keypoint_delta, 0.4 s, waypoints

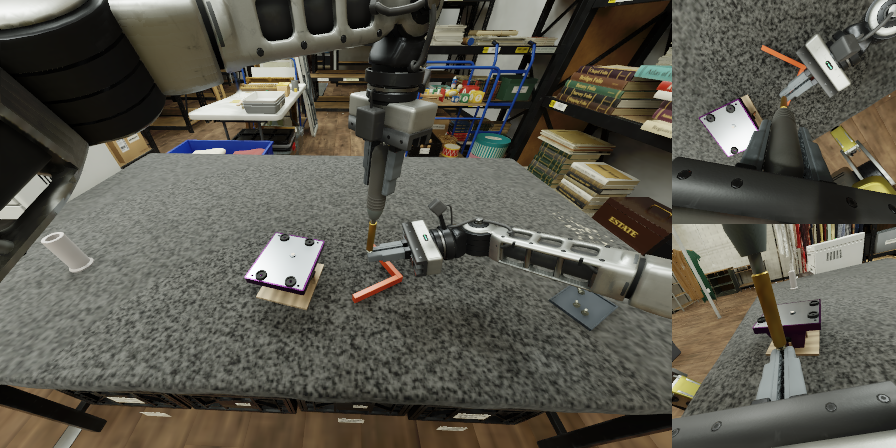R 78 354 328, -98 21 -2, -3 -1 100, 4. L 70 182 328, 0 100 0, 61 0 -79, 32. Base. Camera 461, 0 64 77, 100 0 0

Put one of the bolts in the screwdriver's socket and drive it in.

R500499500499498503499499494 L500505500482500524520501474
